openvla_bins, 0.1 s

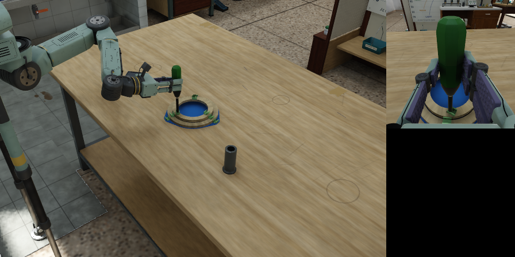R -69 -174 1439, 85 -14 50, 49 53 -69, 33. Base. Camera 927, 0 -78 -62

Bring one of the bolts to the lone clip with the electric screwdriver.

128 128 128 128 128 128 42 128 128 128
